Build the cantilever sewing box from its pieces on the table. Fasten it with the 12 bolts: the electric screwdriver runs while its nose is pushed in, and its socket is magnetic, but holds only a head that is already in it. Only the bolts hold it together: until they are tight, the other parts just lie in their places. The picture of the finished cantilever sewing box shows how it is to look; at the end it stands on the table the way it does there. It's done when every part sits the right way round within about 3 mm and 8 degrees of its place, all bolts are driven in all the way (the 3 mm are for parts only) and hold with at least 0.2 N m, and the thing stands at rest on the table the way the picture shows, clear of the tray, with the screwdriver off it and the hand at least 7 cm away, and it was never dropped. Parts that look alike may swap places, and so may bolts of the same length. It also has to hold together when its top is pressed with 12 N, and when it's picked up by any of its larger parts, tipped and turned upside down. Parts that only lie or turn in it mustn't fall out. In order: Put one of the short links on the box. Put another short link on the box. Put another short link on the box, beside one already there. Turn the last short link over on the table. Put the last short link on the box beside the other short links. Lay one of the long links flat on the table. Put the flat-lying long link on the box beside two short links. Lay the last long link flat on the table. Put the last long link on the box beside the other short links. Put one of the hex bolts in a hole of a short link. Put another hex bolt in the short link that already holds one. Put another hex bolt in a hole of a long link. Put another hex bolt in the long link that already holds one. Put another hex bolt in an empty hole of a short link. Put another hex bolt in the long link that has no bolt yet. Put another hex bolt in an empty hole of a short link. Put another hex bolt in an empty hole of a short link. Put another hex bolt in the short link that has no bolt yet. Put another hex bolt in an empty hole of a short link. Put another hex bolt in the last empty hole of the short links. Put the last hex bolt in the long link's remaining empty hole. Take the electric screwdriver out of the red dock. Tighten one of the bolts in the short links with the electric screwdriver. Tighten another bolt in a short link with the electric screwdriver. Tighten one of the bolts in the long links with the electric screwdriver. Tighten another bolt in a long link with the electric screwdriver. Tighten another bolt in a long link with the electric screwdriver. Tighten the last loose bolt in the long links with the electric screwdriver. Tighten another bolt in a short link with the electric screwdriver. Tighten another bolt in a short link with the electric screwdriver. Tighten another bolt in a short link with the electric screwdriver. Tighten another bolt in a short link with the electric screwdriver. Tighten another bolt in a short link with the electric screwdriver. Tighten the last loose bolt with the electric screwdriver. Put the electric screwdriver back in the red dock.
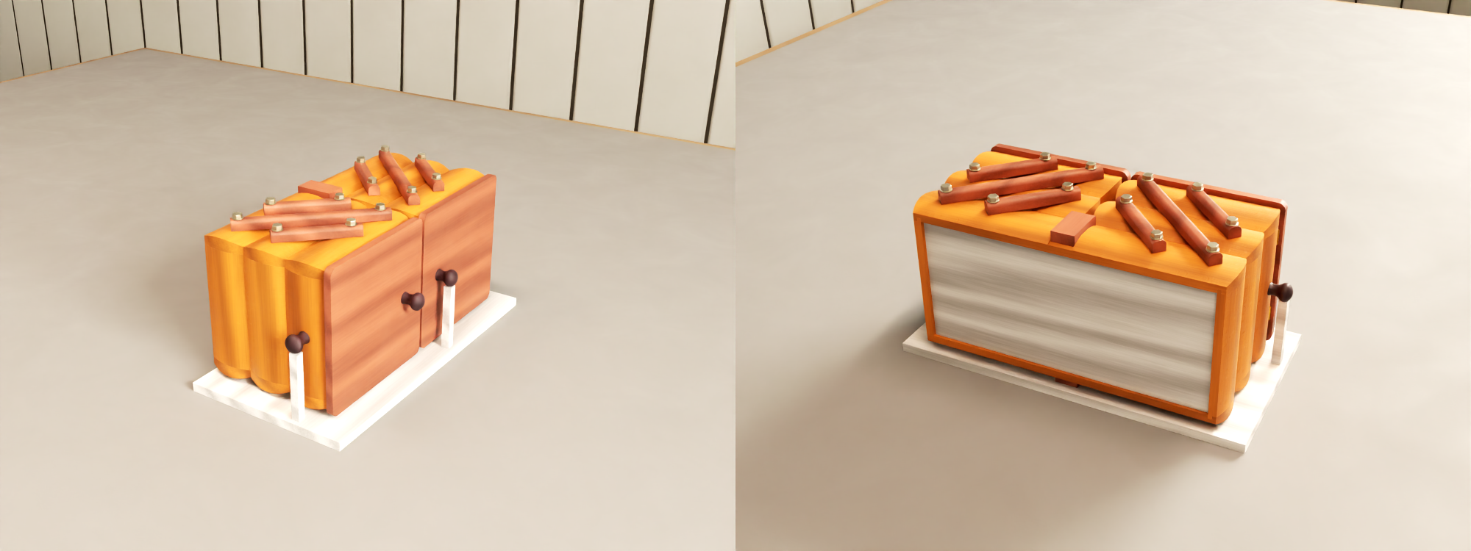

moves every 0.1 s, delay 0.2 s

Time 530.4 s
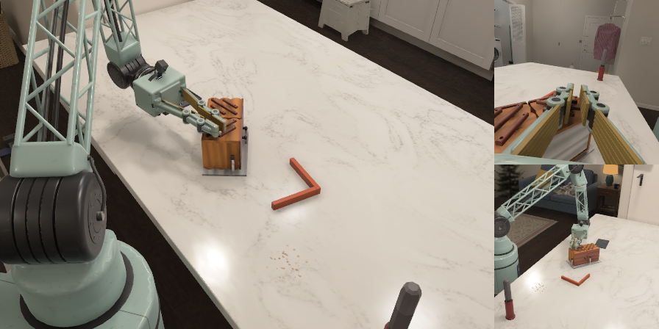C540 R478673494575510435434504425015e417551519

R500496500
R500494501
R498490503500499502500
R496488508500497504500
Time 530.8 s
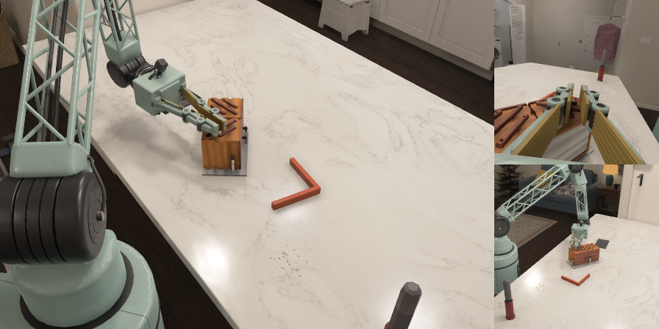C540 R478672494575510435434504425015e417550519

R493486514500494507500
R490487521500491510500
R487488528500488513503
R484490536500485517500
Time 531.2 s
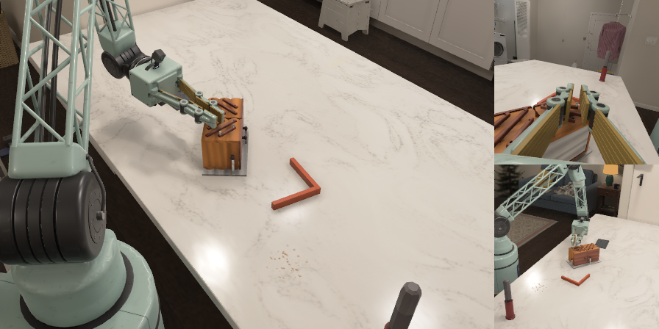C540 R476667498577514438437500422015e414543514

R482493539500484519500
R481496541501483520497
R481500543501482521494
R480503543501482521500
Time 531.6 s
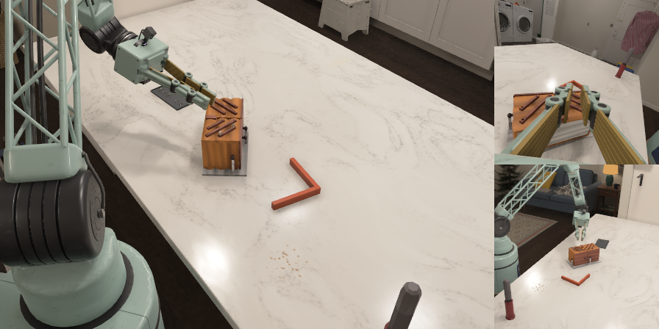C540 R469663511582533454455487412018e407528502

R480506544501482522500
R480509544501482522500
R480511544502482522500
R480515544502482523500
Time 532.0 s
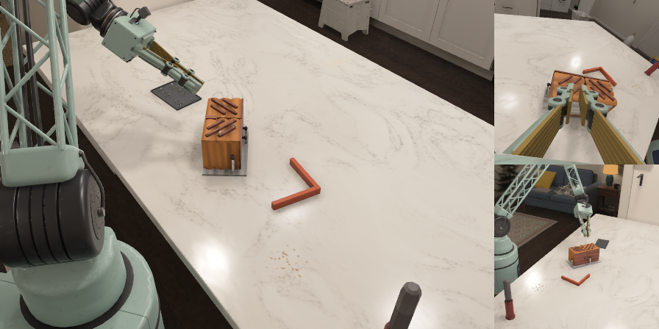C540 R461664530578556473484477404012e406517490

R481517543502482523500
R480519543502482523500
R480521541502482523500
R481524540502482523500
